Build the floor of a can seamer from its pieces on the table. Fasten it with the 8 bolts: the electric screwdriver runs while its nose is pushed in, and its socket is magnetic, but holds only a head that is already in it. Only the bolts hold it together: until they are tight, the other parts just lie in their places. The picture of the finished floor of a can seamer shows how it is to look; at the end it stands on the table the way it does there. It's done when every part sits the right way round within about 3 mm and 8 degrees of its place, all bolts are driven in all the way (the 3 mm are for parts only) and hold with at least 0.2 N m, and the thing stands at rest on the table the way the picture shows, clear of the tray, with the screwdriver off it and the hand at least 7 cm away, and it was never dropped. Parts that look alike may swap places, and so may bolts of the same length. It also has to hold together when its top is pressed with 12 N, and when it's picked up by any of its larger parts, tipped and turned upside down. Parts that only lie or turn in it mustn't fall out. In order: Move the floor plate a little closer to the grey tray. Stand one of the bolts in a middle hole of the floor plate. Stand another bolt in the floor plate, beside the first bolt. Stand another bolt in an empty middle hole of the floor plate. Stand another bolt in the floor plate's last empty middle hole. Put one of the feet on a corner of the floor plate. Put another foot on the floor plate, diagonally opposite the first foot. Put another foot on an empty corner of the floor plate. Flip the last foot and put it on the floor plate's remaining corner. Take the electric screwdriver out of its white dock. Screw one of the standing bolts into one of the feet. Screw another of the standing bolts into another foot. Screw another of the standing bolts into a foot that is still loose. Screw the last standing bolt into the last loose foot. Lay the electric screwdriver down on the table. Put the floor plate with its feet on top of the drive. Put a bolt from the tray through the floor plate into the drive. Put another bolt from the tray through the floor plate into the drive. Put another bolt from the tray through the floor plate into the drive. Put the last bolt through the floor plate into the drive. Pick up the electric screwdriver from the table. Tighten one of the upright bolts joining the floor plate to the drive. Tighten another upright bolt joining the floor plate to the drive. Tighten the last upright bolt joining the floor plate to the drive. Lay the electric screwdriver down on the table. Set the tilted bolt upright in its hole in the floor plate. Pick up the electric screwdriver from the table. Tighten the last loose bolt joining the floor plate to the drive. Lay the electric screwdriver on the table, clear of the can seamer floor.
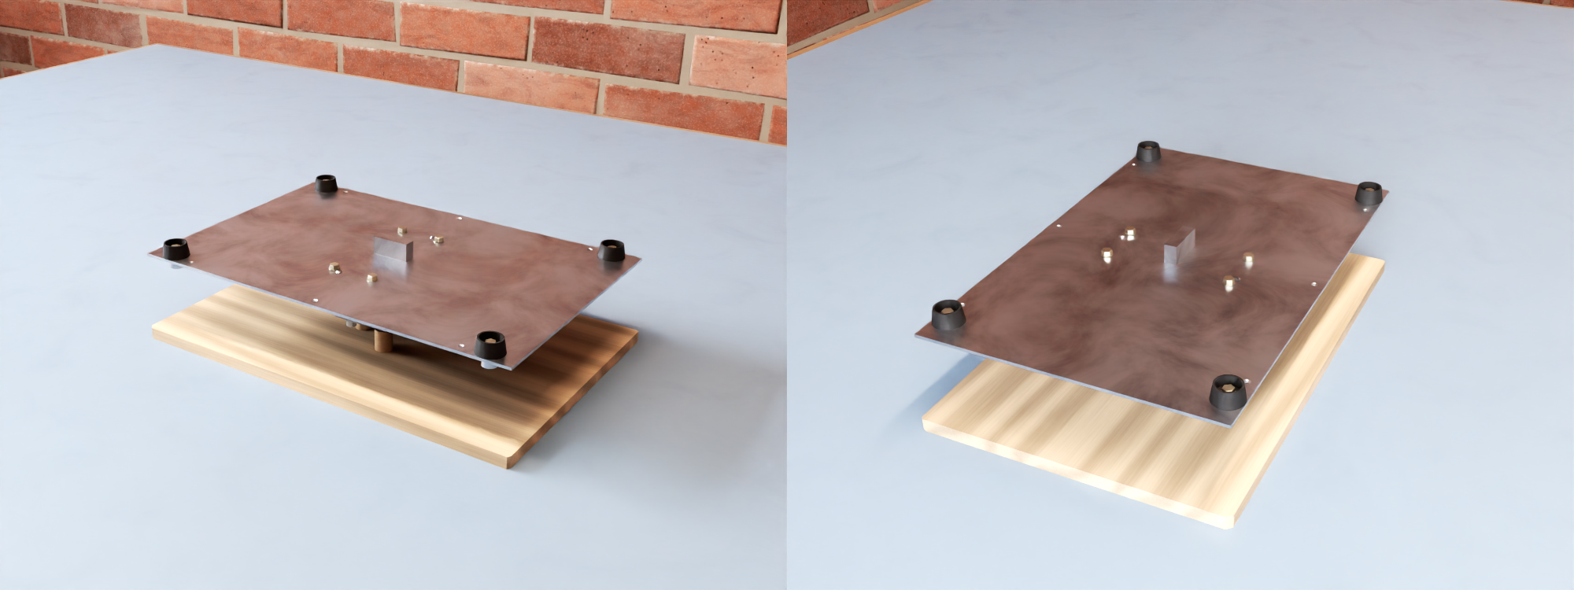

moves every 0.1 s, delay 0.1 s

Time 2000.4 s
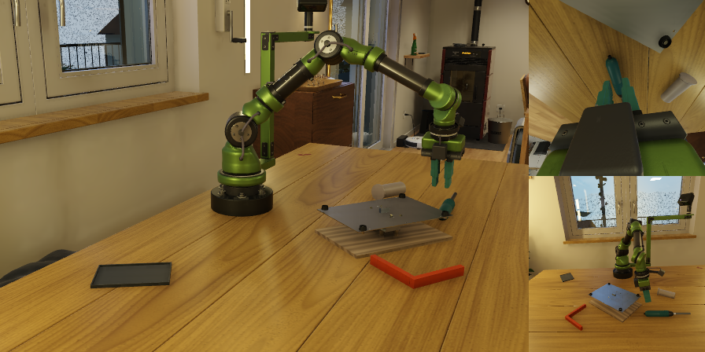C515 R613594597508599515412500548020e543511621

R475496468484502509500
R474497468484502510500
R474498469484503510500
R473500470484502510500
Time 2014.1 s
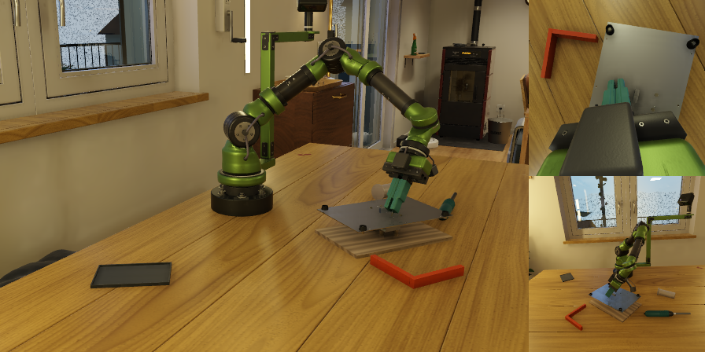C515 R574598559462582458426500567004e547516632

hold
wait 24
R500497500
R500491500
R500487500501499499500
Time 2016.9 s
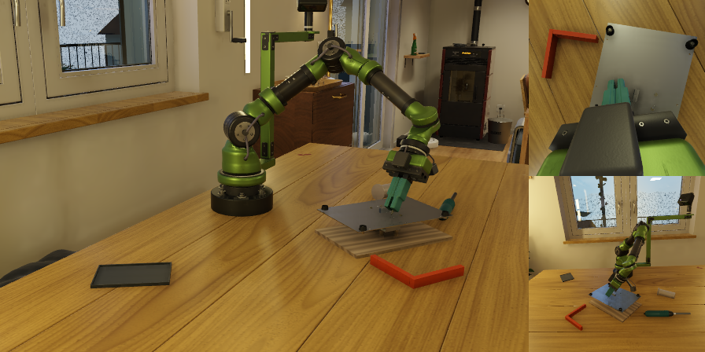C515 R574597559462582458426500567004e547515632

R500489500503496497500
R499494499506494495500
R499497498509492494500
R499499498510491493500
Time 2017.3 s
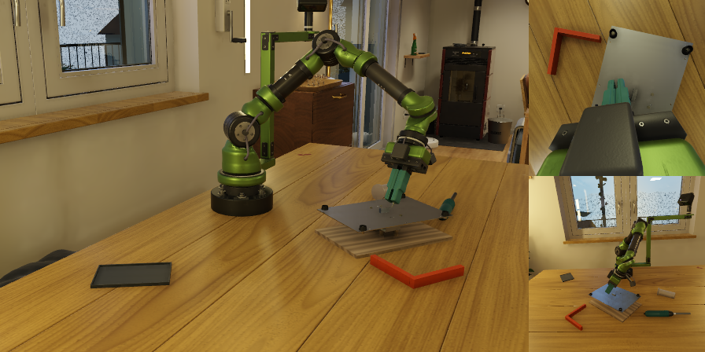C515 R574593559467586460422500563004e542510631

R499500498511490492500
R499501499512490492500
R499502499513491493500
R500502498513491494500
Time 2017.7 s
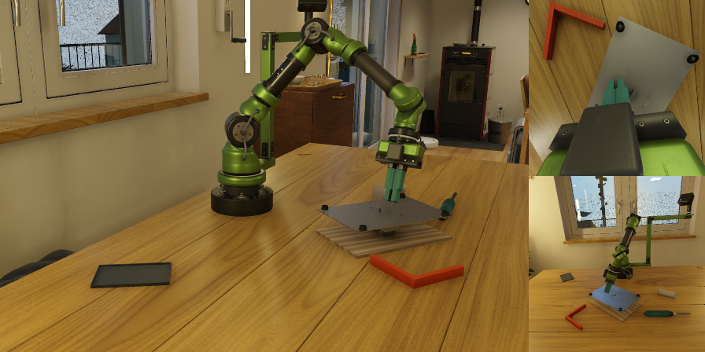C515 R574593558483594471414500551004e535503623

R500503497512490494500
R500503498511491494500
R499503498510492495500
R500503498509493497500
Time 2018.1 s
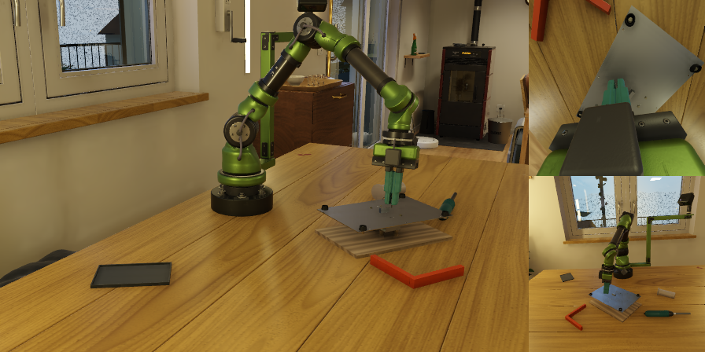C515 R574594557495599488407500538004e530500614

R500502499508494498500
R500503500506495498500
R500506499
R500507499501499500500
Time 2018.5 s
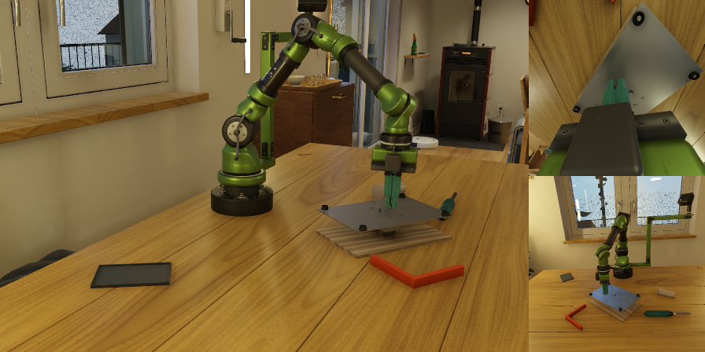C515 R574595556499600499404500528004e529500609

hold
R500501500
hold
hold
hold
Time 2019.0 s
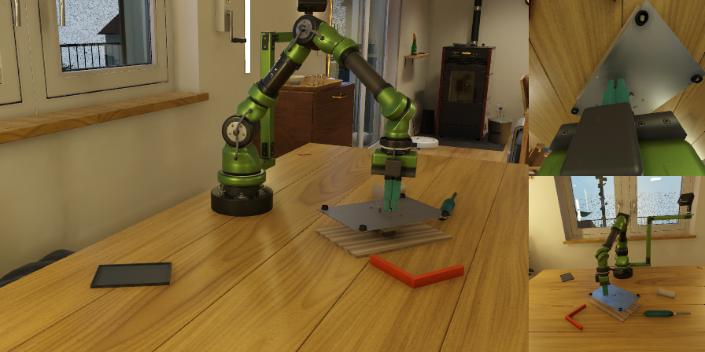C515 R574597556499600500404499528004e530501608

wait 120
R499502500
R499504500500500499500
R500505500
R500504500
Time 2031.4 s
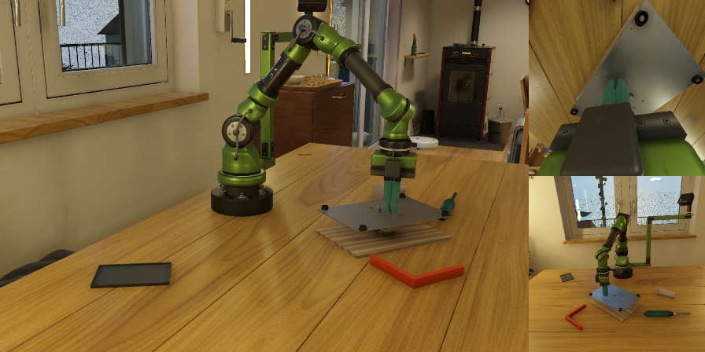C515 R573598556500600500404500528004e530501608

R500504500
R500503500
R500502500
R500502500
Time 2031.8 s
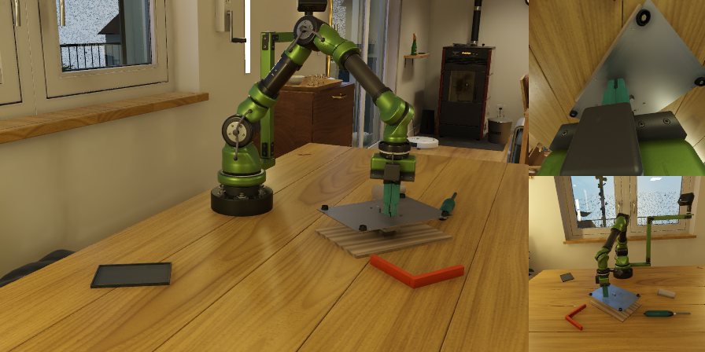C515 R573600556500600500404500528004e531502607

hold
R499501500
hold
R500501499
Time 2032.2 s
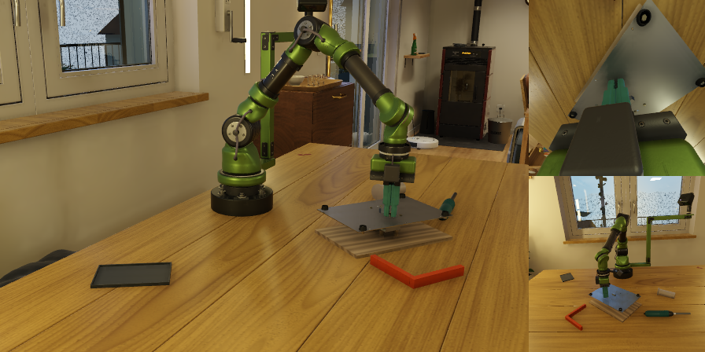C515 R573600556500600500404500528004e531502607

R501501500
R501501500
R500502501
hold
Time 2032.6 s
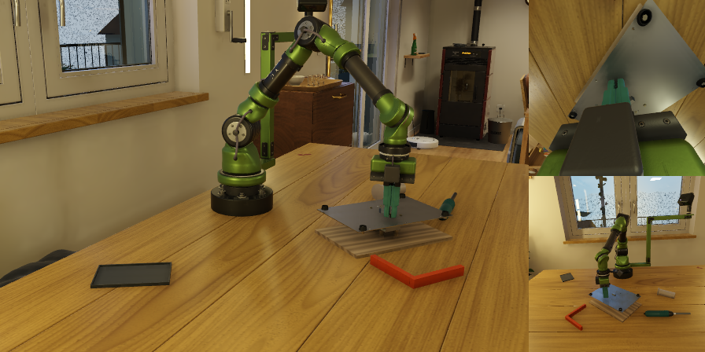C515 R573601556500600500404500528004e531502607

R499502500
hold
R500501499
hold
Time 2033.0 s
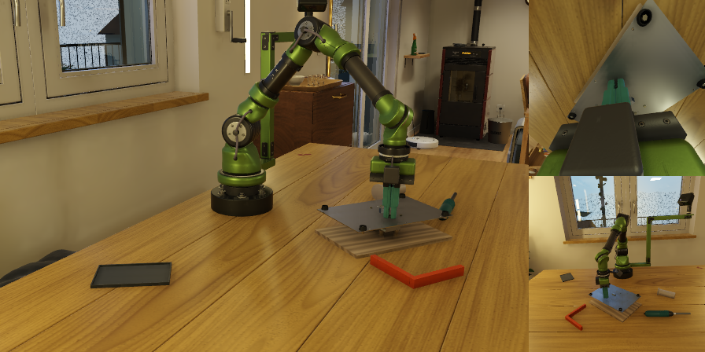C515 R573601556501600500404500528004e531502607

R501502500
R500502501
hold
hold
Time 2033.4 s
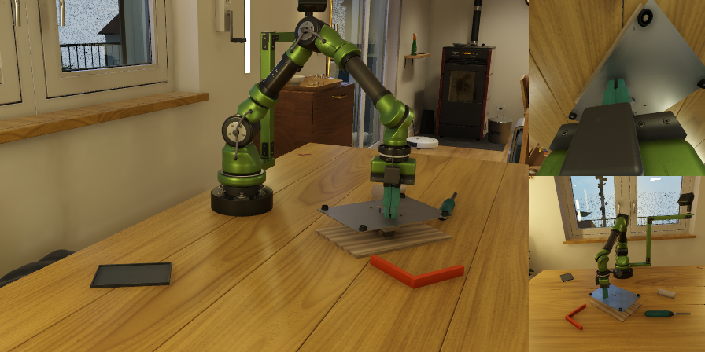C515 R573601556500600500404500528004e531502607

R499501500
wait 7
Re497499495
hold
hold
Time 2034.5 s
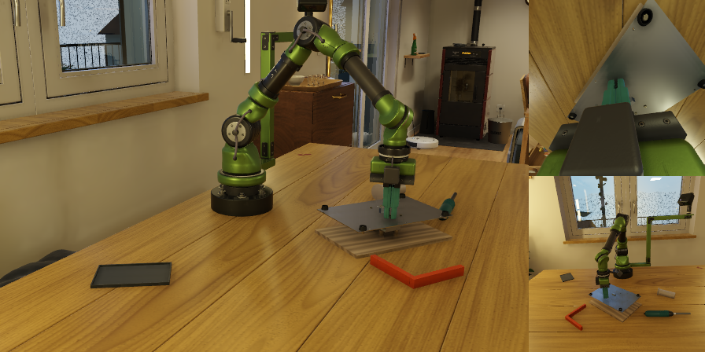C515 R573601556501600500404501528004e531502606

hold
hold
hold
hold
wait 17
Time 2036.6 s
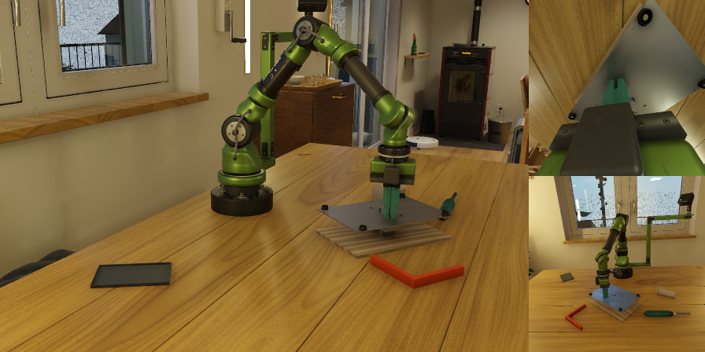C515 R573601556501600500404501528004e530502606

hold
hold
hold
hold
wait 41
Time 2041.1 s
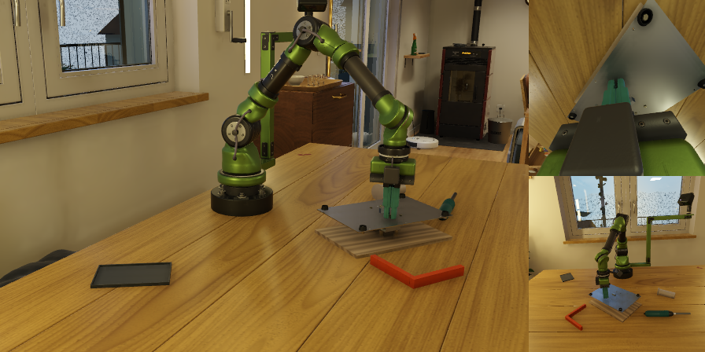C515 R573601556501600500404501528004e530502606

hold
hold
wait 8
R500501500500500501515
R500501500500500501513
